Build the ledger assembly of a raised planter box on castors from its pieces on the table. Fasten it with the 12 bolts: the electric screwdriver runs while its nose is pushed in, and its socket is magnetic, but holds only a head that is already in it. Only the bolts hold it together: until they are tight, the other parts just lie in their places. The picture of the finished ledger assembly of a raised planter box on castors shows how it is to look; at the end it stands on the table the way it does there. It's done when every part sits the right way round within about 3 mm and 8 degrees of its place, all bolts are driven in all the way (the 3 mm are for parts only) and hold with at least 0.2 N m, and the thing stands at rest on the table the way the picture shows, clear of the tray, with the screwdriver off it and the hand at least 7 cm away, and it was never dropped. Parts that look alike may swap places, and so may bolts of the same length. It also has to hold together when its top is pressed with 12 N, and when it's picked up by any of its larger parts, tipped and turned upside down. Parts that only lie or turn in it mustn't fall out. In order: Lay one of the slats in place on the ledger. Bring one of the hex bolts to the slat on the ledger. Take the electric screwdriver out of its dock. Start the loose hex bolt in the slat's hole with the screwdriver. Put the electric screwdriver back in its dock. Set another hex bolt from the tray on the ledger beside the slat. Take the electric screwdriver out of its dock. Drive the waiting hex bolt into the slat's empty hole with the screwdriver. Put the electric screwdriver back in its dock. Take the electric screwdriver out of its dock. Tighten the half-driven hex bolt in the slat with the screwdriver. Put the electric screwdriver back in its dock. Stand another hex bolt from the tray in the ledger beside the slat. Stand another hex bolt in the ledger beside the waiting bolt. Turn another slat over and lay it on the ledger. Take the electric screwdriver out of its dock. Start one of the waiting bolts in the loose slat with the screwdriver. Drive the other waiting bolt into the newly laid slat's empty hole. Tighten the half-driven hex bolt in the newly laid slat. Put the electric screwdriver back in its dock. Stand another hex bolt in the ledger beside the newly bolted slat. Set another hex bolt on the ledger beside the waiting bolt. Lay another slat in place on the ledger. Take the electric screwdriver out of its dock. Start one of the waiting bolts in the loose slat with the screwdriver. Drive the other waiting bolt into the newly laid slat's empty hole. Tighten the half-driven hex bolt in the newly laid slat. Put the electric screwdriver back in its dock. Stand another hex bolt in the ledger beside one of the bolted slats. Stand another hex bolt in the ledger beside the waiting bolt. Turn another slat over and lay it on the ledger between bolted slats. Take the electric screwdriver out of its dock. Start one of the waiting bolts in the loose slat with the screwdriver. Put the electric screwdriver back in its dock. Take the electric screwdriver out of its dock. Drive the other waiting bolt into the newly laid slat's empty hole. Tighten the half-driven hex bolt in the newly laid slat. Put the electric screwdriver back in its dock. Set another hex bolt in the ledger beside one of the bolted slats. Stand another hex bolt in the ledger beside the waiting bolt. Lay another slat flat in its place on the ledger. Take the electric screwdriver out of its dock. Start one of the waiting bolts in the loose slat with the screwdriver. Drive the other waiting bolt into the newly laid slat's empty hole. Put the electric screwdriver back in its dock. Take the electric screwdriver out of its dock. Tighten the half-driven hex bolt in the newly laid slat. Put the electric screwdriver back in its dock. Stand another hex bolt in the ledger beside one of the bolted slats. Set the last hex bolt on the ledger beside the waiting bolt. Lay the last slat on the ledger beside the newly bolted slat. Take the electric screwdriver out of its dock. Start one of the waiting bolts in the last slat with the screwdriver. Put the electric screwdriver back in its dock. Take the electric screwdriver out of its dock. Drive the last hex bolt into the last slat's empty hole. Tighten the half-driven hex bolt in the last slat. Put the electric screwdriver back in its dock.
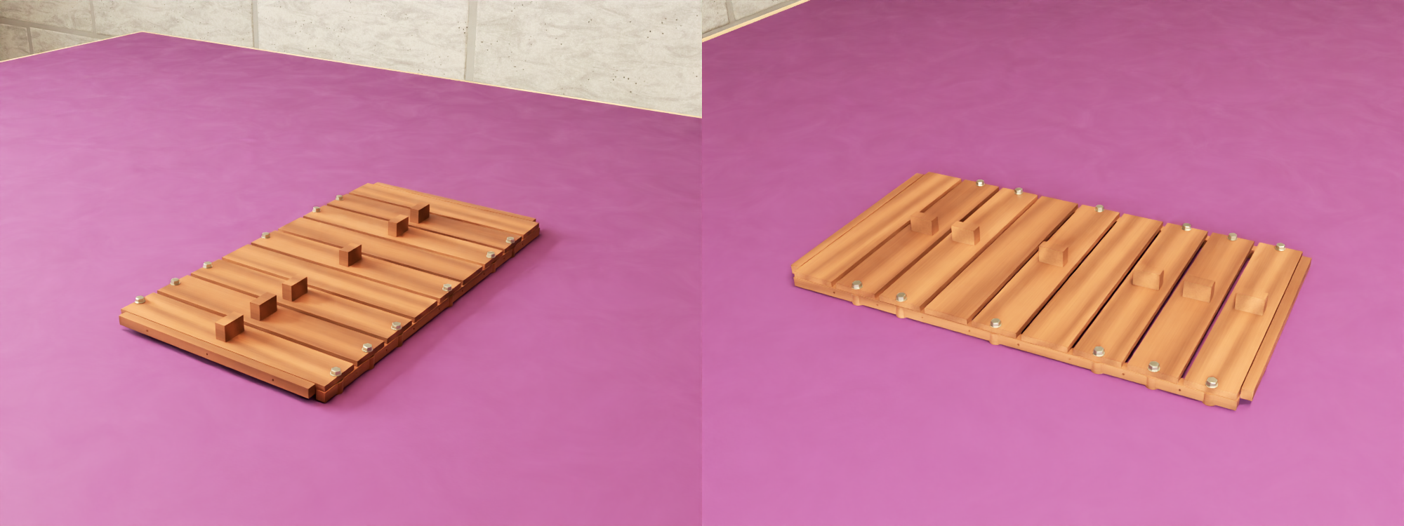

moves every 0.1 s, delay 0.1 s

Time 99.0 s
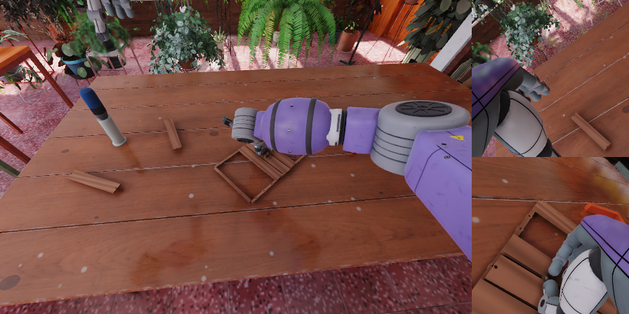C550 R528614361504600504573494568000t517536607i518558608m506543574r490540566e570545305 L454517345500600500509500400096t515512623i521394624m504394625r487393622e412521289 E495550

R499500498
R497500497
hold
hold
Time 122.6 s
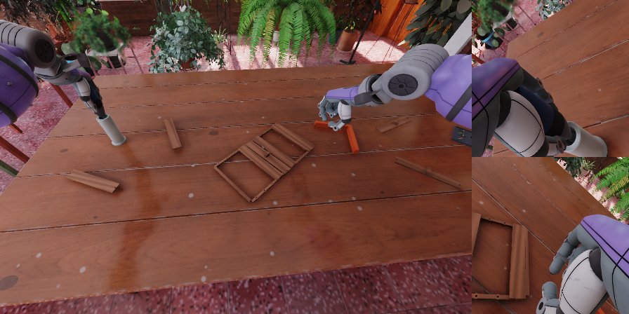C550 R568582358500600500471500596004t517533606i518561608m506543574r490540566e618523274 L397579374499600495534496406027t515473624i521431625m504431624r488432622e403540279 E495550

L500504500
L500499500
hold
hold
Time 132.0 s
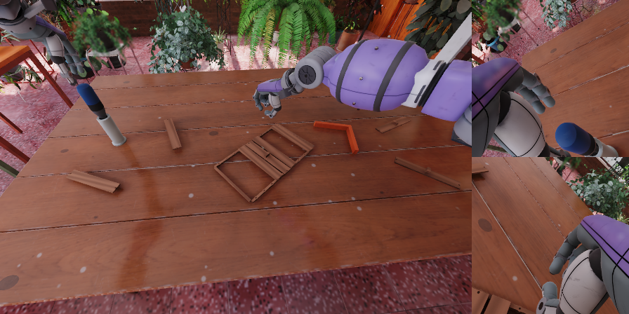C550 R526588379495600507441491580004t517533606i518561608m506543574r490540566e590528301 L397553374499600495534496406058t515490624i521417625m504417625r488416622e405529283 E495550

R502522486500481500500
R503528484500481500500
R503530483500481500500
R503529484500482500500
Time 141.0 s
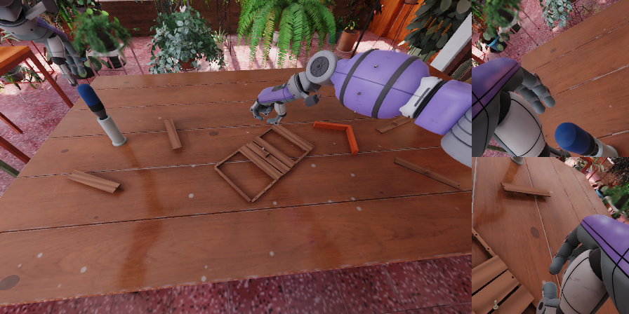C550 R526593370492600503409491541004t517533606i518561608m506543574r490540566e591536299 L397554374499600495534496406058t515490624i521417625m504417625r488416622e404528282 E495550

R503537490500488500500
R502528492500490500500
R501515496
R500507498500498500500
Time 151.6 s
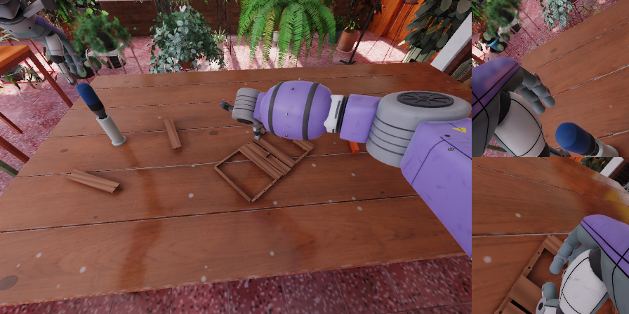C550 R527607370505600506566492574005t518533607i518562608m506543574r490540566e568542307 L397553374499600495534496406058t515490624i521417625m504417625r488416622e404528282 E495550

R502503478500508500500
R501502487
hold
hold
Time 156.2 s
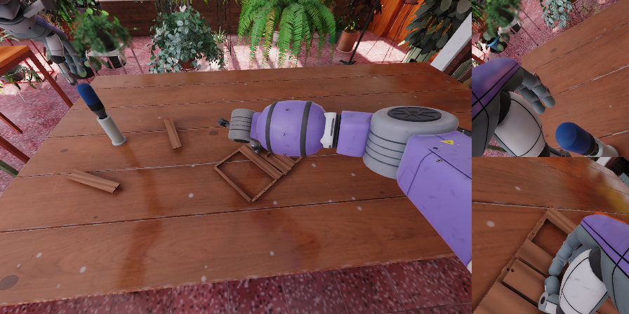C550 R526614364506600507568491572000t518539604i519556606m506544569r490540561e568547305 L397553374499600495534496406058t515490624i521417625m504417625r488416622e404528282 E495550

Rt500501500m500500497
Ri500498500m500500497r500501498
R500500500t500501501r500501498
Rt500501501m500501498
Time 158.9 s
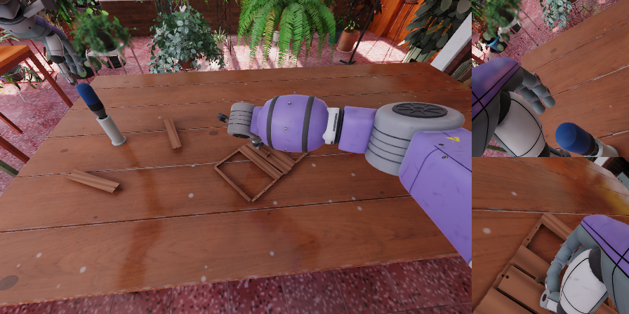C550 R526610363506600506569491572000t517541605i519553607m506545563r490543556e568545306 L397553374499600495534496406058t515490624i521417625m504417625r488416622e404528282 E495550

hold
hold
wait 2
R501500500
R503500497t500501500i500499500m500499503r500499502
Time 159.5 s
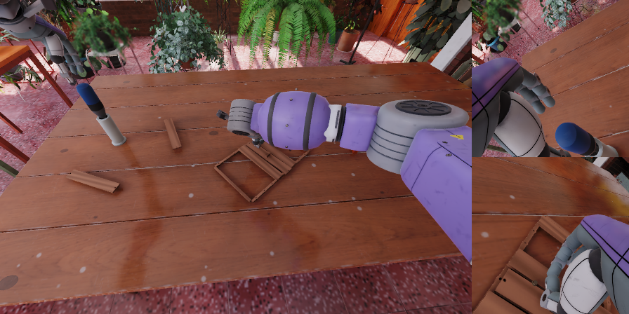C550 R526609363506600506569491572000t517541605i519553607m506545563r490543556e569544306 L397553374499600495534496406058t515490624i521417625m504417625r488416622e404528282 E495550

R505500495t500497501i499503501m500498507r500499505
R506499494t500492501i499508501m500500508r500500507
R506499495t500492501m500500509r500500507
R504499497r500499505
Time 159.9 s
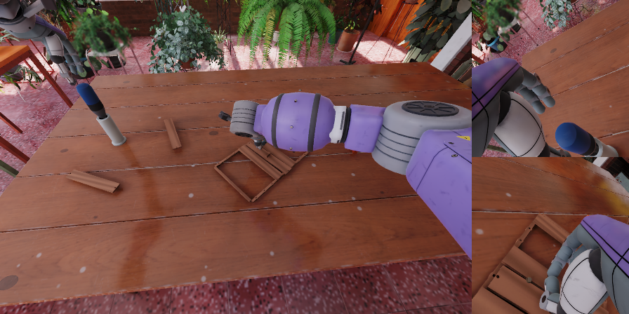C550 R527608362506600506569491572000t517538606i519556608m506543569r490542560e571544305 L397553374499600495534496406058t515490624i521417625m504417625r488416622e404528282 E495550

Rm500500502r500498503
Rm500500501
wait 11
Rt500502500i500498500
R497502503501499501500t500505500i500495500
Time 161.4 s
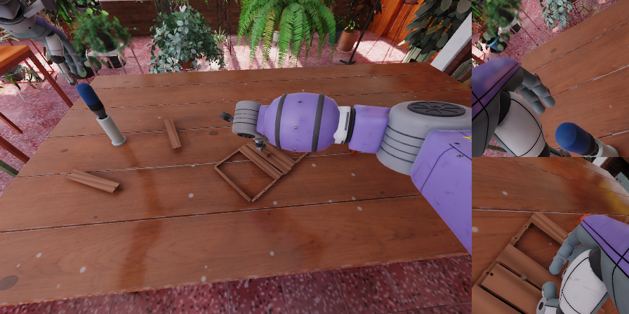C550 R528608361506600506569491572004t517533607i518561608m506543575r490540566e573544305 L397553374499600495534496406058t515490624i521417625m504417625r488416622e404528282 E495550

R494503506
R494506504500500500500i501495500
R497508501i501495500
R500508500t500501500i501495500
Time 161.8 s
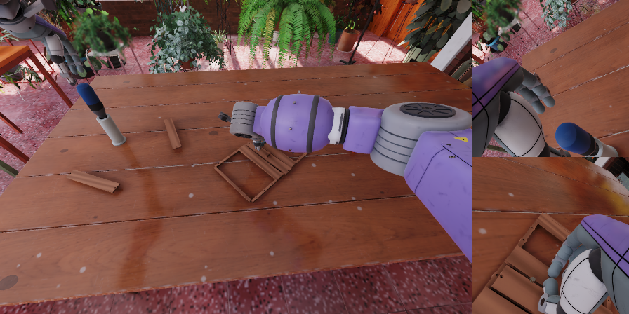C550 R526610363506600506569491572000t517538607i519555608m506543575r490540566e571545305 L397553374499600495534496406058t515490624i521417625m504417625r488416622e404528282 E495550

R500507501t500502500
R498504502t500504500e496499501
R497502502t500505500
R496499503t500501499i500498499m500500499
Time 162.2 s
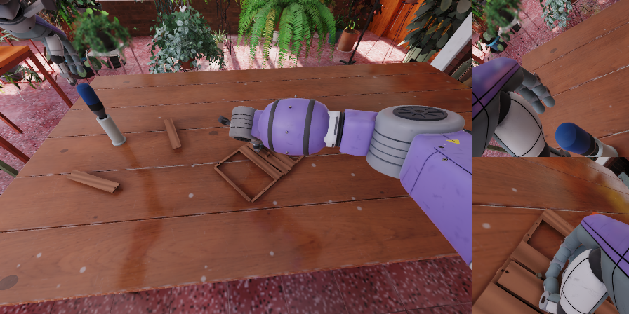C550 R526613363506600506569491572000t517539607i519552608m506543575r490540566e569546305 L397553374499600495534496406058t515490624i521417625m504417625r488416622e404528282 E495550

R496500503t501503497i501495497m500500497r500500498
R496500504t501504496i501494496r500500497
R496500504t501505497m500500497r500500497
R497498503m500500497r500500497
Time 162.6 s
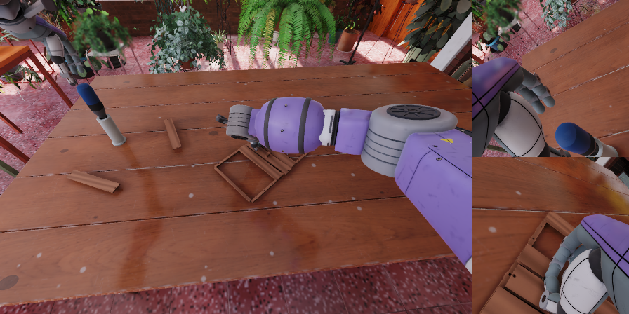C550 R524613365506600507569491572000t517540606i520551608m506543572r490540564e567546306 L397553374499600495534496406058t515490624i521417625m504417625r488416622e404528282 E495550

R498496501m500500497r500500497
R501493499m500500497r500500497
R503490498
R506492495t500502498i500499498r500501500
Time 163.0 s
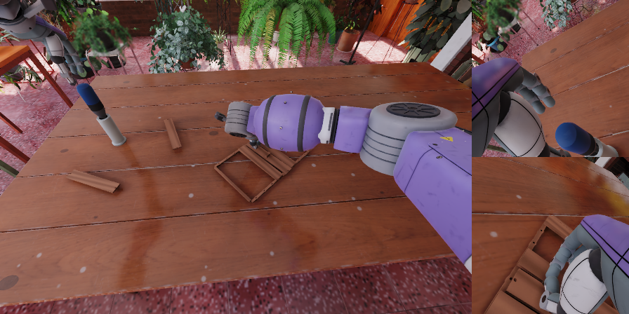C550 R524610365506600507569491572000t517540606i520551608m507544568r490540560e567546306 L397553374499600495534496406058t515490624i521417625m504417625r488416622e404528282 E495550

R508496492t500497500i499505500m500500502r500500504
R506499494t500493501i498509500m500501504r500500506
Ri499509501
R500500500m500500502r500500503
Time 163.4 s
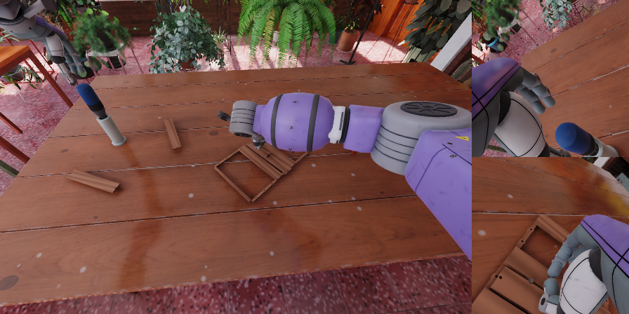C550 R526609362506600507569491572000t517536606i518557608m507544571r490540564e570545305 L397553374499600495534496406058t515490624i521417625m504417625r488416622e404528282 E495550

Rt500498500m500500502
hold
Rm500500502
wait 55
L499502500501500500500
L499504499502500500500
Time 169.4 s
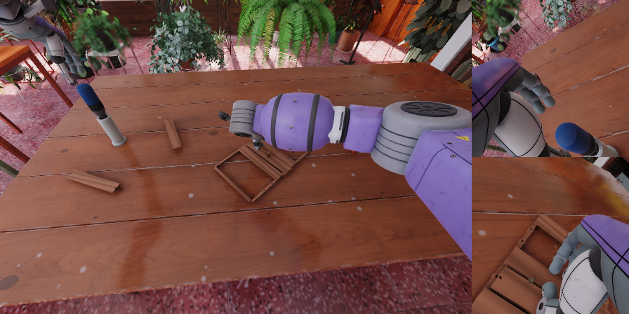C550 R526609362506600507569491572005t517533606i518561608m507544574r490540566e571545305 L397553374499600495534496406058t515490624i521417625m504417625r488416622e404528282 E495550

L498505499503500499500
L499505499503500499500
L499504500503500500500
hold
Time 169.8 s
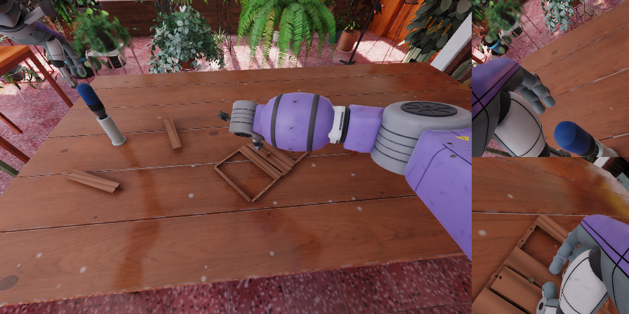C550 R526609362506600507569491572005t517533606i518561608m507544574r490540566e571545305 L396555374500600499534499406058t515490624i521417625m504417625r488416622e402530280 E495550

hold
hold
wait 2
L501503500t500499500r500501500
L501512500
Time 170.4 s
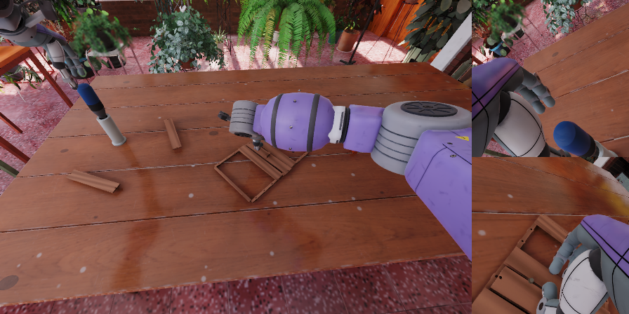C550 R526609362506600507569491572005t517533606i518561608m507544574r490540566e571545305 L396556374499600500534501406058t515490624i521417625m504417625r488416622e401531279 E495550

L501522501i500501501m500501500
L500527501501500501500r500501500
L499529501t500499500r500502500
L499529500t501494500i499503499
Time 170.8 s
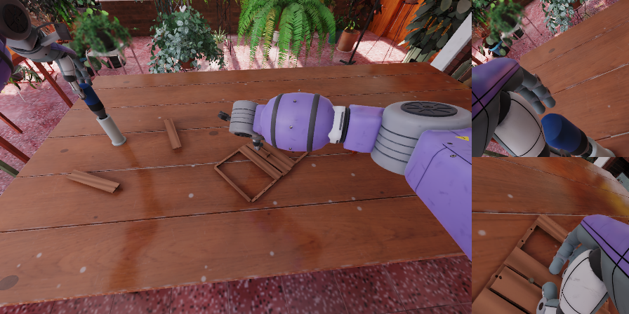C550 R526609362506600507569491572005t517533606i518561608m507544574r490540566e571545305 L397565374498600501534502406056t515489624i521418626m504418625r488417622e401535278 E495550

L499527499t501489499i499506499m500502499
L499524500t501484498i499509499m500505499r500501500
L499519500t500503500i500499500m500501500
L499511501t499508501
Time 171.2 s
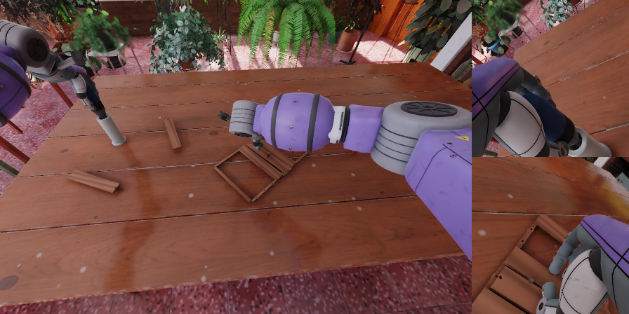C550 R526609362506600507569491572005t517533606i518561608m507544574r490540566e571545305 L396575374498600501534502406043t516479623i520424625m504420625r488419622e401540277 E495550

hold
L500500500
Lt500501500
hold
L500502500
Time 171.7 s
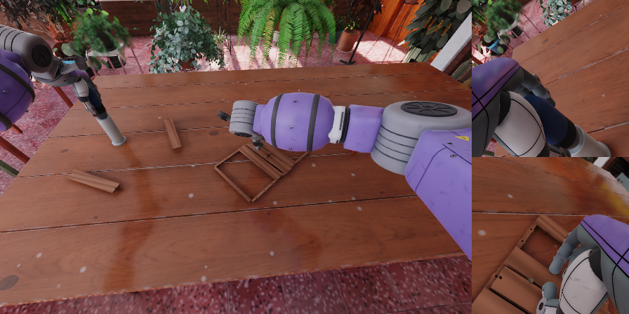C550 R526609362506600507569491572005t517533606i518561608m507544574r490540566e571545305 L396578374498600501534502406052t515487624i521420625m504419625r488419622e401541277 E495550

L501504500
L501505500
L501505500
L500505500501499500500
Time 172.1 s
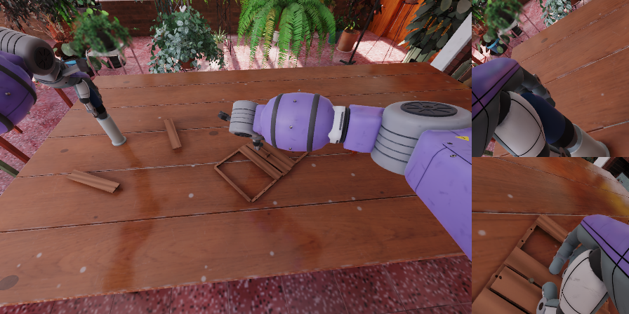C550 R526609362506600507569491572005t517533606i518561608m507544574r490540566e571545305 L396579374498600501534502406052t515487624i521420625m504419625r488419622e401542276 E495550

L500505500
L500505500500500500500
L500505500
L500506500
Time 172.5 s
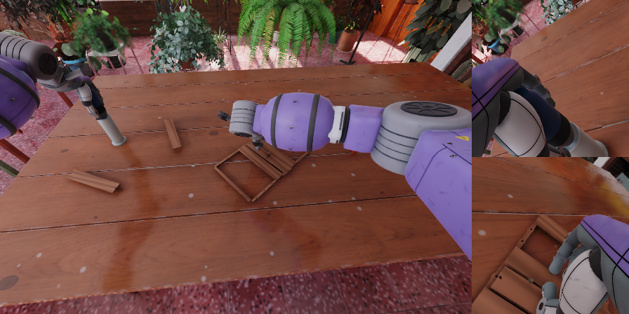C550 R526609362506600507569491572005t517533606i518561608m507544574r490540566e571545305 L396581374498600502535502406052t515487624i521420625m504419625r488419622e401543276 E495550

L500506500
L500506500
L500500500
Lt501500500
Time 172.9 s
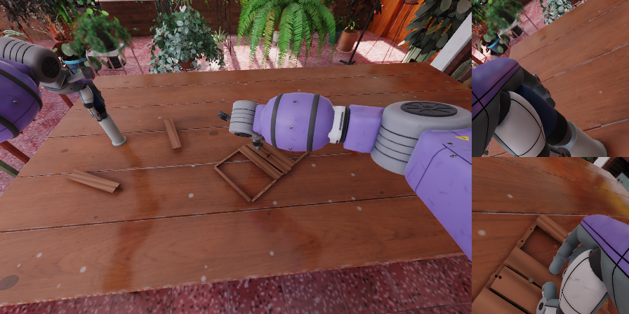C550 R526608363506600507569491572005t517533606i518561608m507544574r490540566e570545305 L396583375498600502535503406052t515487624i521420625m504419625r488419622e401544276 E495550

hold
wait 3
Li500502500m500503500r500503500
L499500500i500505500m500505500r500505500
Lr500505500
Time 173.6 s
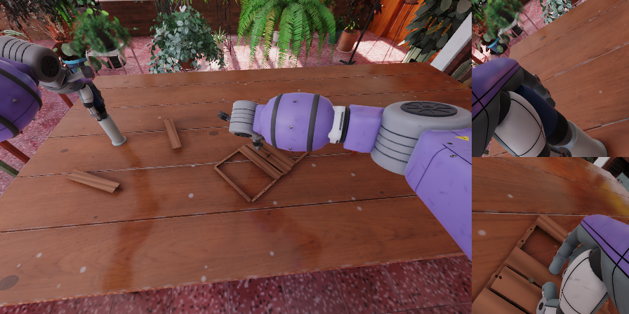C550 R526609362506600507569491572005t517533606i518561608m507544574r490540566e571545305 L396582374498600502535502406052t515487624i521420625m504420625r488420622e401544276 E495550

Li500505500m500505500r500505500
Li500504500m500505500r500505500
Lt500495500i500501500m499500500r500505500
Lt500485498i500505499m500501499r500503500
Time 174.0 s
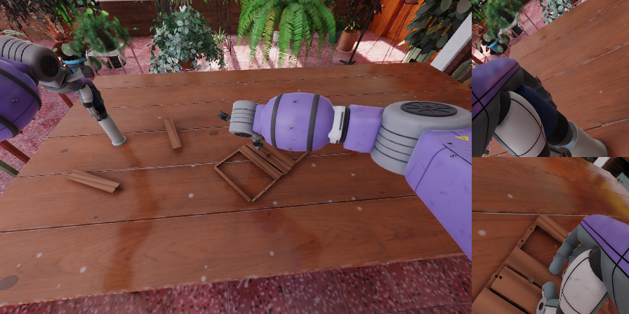C550 R526609362506600507569491572005t517533606i518561608m507544574r490540566e571545305 L396582374498600502535502406045t516487624i521427625m504427625r488426622e401544276 E495550

Lt501474495i500511498m500504499
Lt502470492i500515496m500507498
Lt502473492i500510497
L499500502t502477494i500509498m500506499r500505500
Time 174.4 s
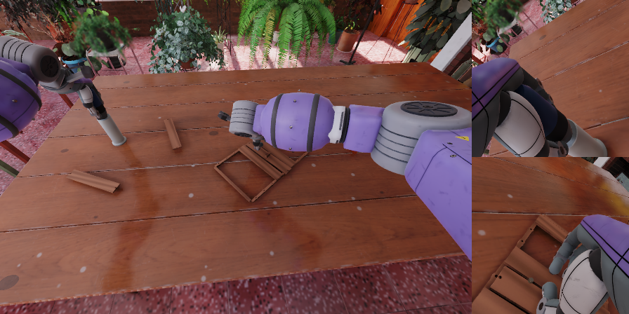C550 R526608363506600507569491572005t517533606i518561608m507544574r490540566e570545306 L396583374499600501535502406031t515478624i521434624m504431624r488429622e401544276 E495550

Lt503473492i500512497m500505499
Lt503472492i499513497
Lt503471491m500502500
Lt503470490i499513496
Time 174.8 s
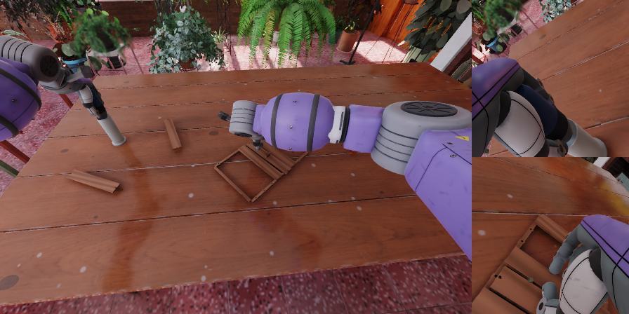C550 R526608363506600507569491572005t517533606i518561608m507544574r490540566e570545305 L396582374499600501535501406028t515478624i521434624m504436623r488434622e401544276 E495550

hold
hold
hold
Lm500502499
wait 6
L499497503
L499491503t504470490
L499486503
L499483503
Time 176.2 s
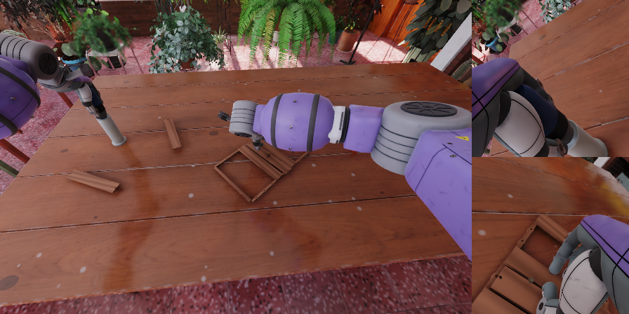C550 R526609362506600507569491572005t517533606i518561608m507544574r490540566e571545305 L396581374499600501535501406027t515477624i521434624m504436623r488434622e401543276 E495550

L499487502i500514495
L500493501501500500500i499516495
L500497501
Li499515495
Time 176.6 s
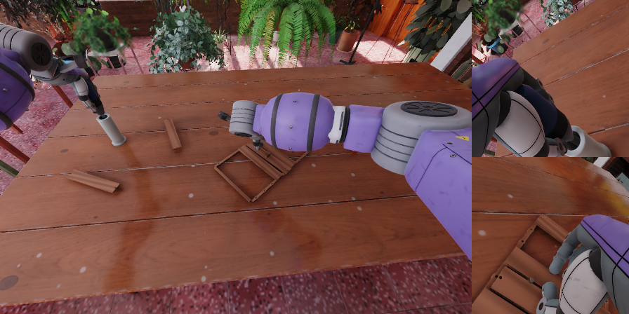C550 R526609362506600507569491572005t517533606i518561608m507544574r490540566e571545305 L396577375499600501535502406027t515477624i521433624m504436623r488434622e401541277 E495550

hold
L500497500
L500489500
L500478499
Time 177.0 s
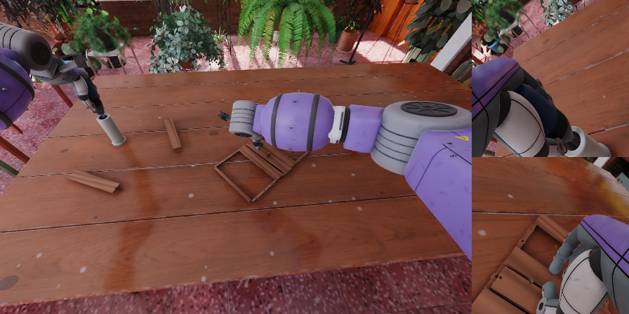C550 R526609362506600507569491572005t517533606i518561608m507544574r490540566e571545305 L396577375499600501535502406027t515476624i520433624m504436623r488434622e401541277 E495550

L501468498
L502464498
L502463499
L502464499t503472491i500516495
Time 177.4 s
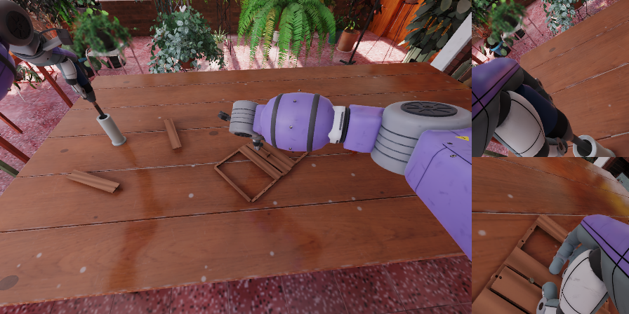C550 R526609362506600507569491572005t517533606i518561608m507544574r490540566e571545305 L396564374499600502535502406027t515476624i520433624m504436623r488434622e401537278 E495550

L501469499m501503499
L501474499
L501484500
L500494500
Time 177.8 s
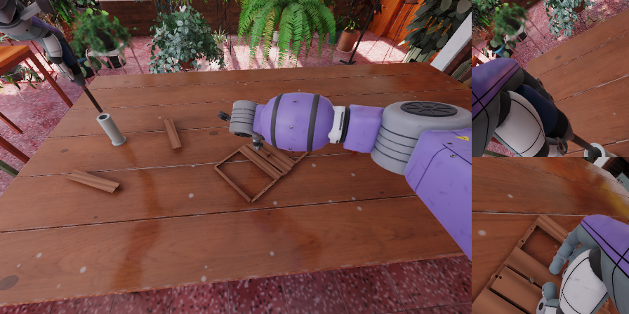C550 R526609362506600507569491572005t517533606i518561608m507544574r490540566e571545305 L397552374499600502535502406027t515476624i521433625m504436623r488434622e402531280 E495550

hold
hold
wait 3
R501495500 L505500499500502500500
R502486499500499500500 L515501497500504500500e496502496
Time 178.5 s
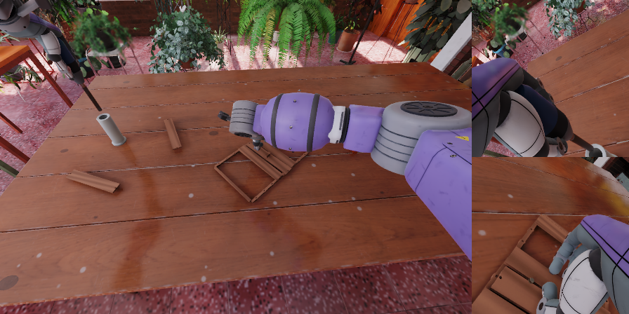C550 R526609362506600507569491572005t517533606i518561608m507544574r490540566e571545305 L397551374499600502535502406027t515476624i521433625m504436623r488434622e402530280 E495550

R507480499500495500500 L528503495500507500500
R516481498499489500500 L540506493500511500500
R522484498498484500500e536483489 L546507492500513500500
R525487497498481501500 L547507492499513500500
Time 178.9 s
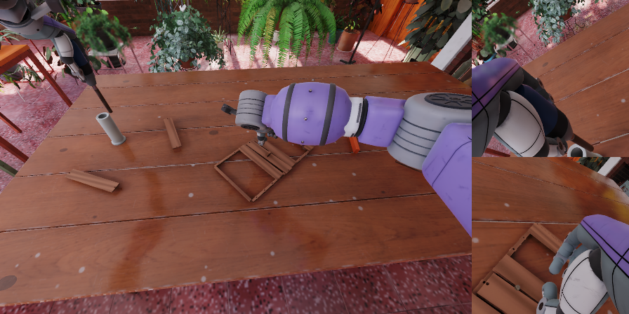C550 R530601362505600507562492578005t517533607i518561608m507544574r490540566e578540304 L408552372498600502525503403027t515476624i521433625m504435623r488434622e401532279 E495550

R526487497498480501500 L548506492499514500500
R526488496498481500500 L548508491499514500500
R525487497499482500500 L548507491499514500500
R525487497499482501500 L547508492499513499500t504473491
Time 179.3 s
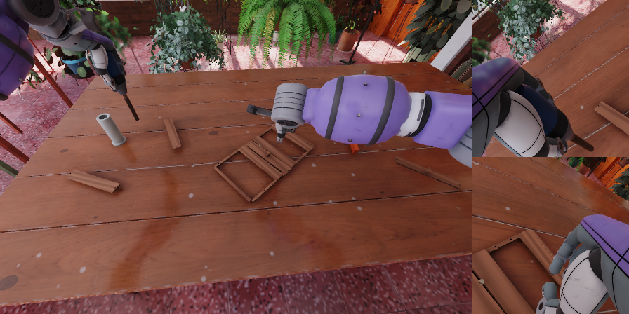C550 R540596361503600505538494592005t517533607i518561608m507544574r490540566e594535297 L428557368498600502505502400027t515476624i521433625m504435623r488434622e402537279 E495550

R526486497498481501500e532486475 L549507493499514499500
R526487497498480501500 L550506493499514500500
R525487497498481501500 L549506493500513500500
R526488496498481500500 L548508492499513500500
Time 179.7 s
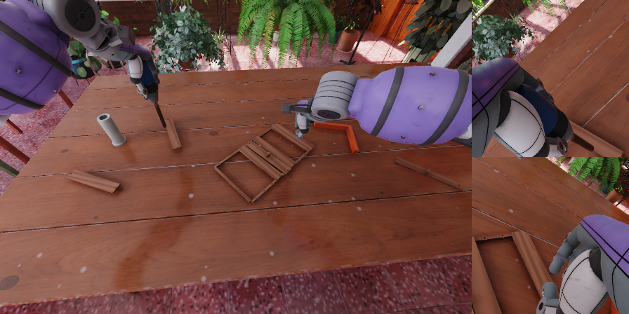C550 R551591360501600504511496599005t517533607i518561608m507544574r490540566e607530287 L449560365498600501484501401027t516476624i521433625m504436623r488434622e407540283 E495550

R526487497498482500500 L548507492499514500500e516503511
R525487497498482501500 L549507491499514500500
R522489498498484501500 L549506491500514500500
R517491499499487500500 L548506492500514499500
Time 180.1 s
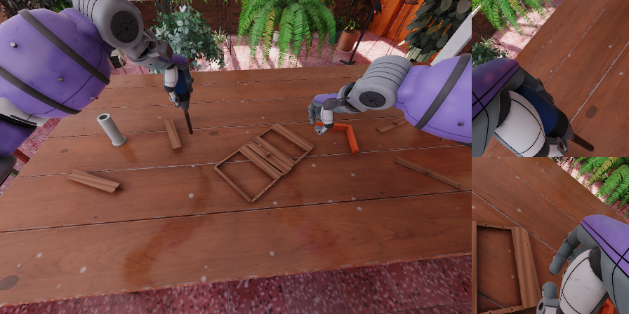C550 R561586358501600501487499599005t517533607i518561608m507544574r490540566e616527277 L467564362498600500467500406027t516476624i521433625m504436623r488434622e415542288 E495550

R511495499500492500500 L548507492499513500500
R505497499500496500500 L548508492499513500500
L549507491500514500500
R500500500 L548507491500514499500e527500510
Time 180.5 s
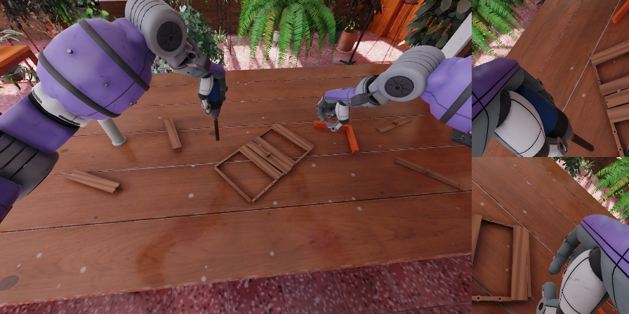C550 R567583357500600500471500596005t517533607i518561608m507544574r490540566e618526274 L491567358498600500447499415027t516476624i521433625m504436623r488434622e425544293 E495550

L548507492499513499500
L548507492499513500500
L548508492500514500500
L546506492500513500500
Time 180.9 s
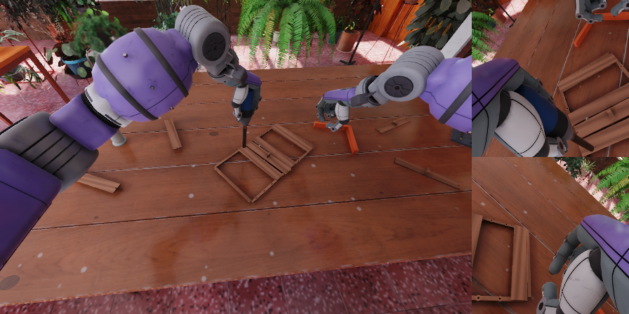C550 R567583358500600500470500596005t517533607i518561608m507544574r490540566e618526274 L512571355498600499431498428027t516476624i521433625m504436623r488434622e438545297 E495550

L540505493500511500500i499517495
L531503494500509500500
L518502496500506500500
L508500498
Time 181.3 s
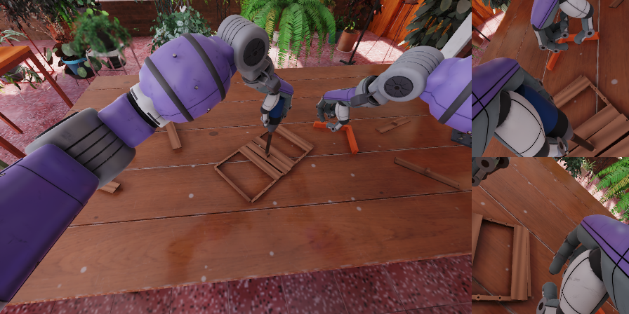C550 R567583358500600500470500596005t517533607i518561608m507544574r490540566e618526274 L527574352497600499420497439027t516476624i521433625m504436623r488434622e451545299 E495550

hold
hold
hold
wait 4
Lt503473491
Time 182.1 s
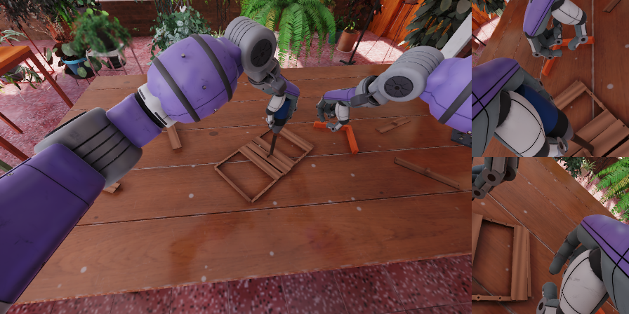C550 R567583358500600500470500596005t517533607i518561608m507544574r490540566e618526274 L531574352497600499418497442027t516476624i522433625m504436623r488434622e452545299 E495550

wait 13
Li499517494
hold
hold
hold
hold
L500502500
L501505501
L501508501
L501507500
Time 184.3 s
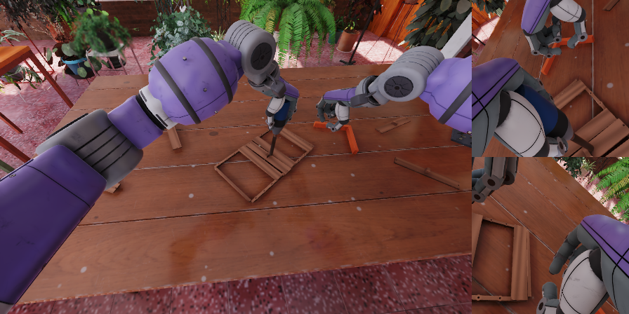C550 R567583358500600500470500596005t517533607i518561608m507544574r490540566e618526274 L531576352497600499418497442027t516476624i522433625m504436623r488434622e453546299 E495550

L500507500
L500507500
L500505501
L499502502
